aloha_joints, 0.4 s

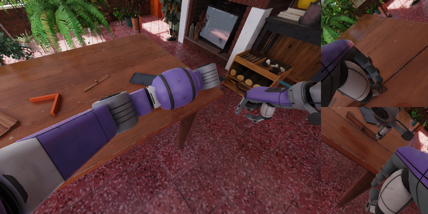R joints 66 57 -28 119 73 -75 -2, 484 -200 133, 0 0 -100, 71 71 0, 4, tips 19 39 106, 15 71 129, 7 44 75, -10 40 66. L joints 90 1 -64 66 2 -94 84, 663 17 60, 18 12 -98, -81 -54 -21, 0, tips 16 -43 122, 23 -57 125, 6 -56 125, -10 -43 56. Torso joints 358. Base. Head 13 50. Camera 182 17 473, 63 14 -77, 22 -97 0
[1.577, 0.021, -1.119, 1.155, 0.036, -1.643, 1.460, 0.00, 0.016, -0.043, 0.122, 0.023, -0.057, 0.125, 0.006, -0.056, 0.125, -0.010, -0.043, 0.056, 1.156, 0.997, -0.481, 2.074, 1.270, -1.315, -0.040, 0.04, 0.019, 0.039, 0.106, 0.015, 0.071, 0.129, 0.007, 0.044, 0.075, -0.010, 0.040, 0.066, 0.358, 0.000, 0.000, 0.000, 0.225, 0.874]

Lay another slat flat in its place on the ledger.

[1.578, 0.021, -1.120, 1.155, 0.036, -1.644, 1.459, 0.00, 0.017, -0.052, 0.119, 0.022, -0.050, 0.123, 0.006, -0.052, 0.122, -0.010, -0.042, 0.056, 1.157, 0.996, -0.481, 2.074, 1.270, -1.315, -0.039, 0.71, 0.015, -0.011, 0.124, 0.015, 0.106, 0.123, 0.007, 0.044, 0.074, -0.010, 0.040, 0.066, 0.358, 0.000, 0.000, 0.000, 0.223, 0.874]
